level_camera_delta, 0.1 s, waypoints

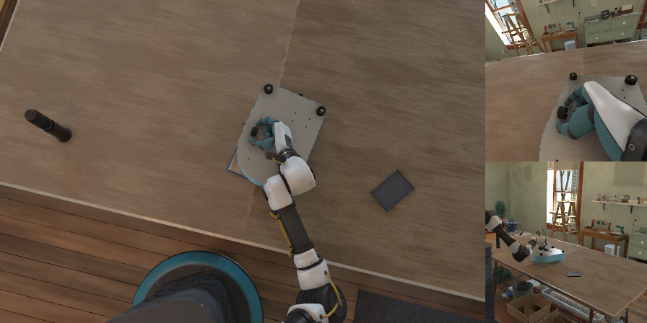R 42 1155 312, -68 68 27, 37 0 93, 23, tips 15 21 124, 15 73 126, 6 44 74, -10 40 66, -21 39 59. Base. Camera 1259, 0 98 19, 100 0 0

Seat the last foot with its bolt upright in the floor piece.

R500500500500500500495t500505500i500494500m500500500r500500500l500500499 B500500500
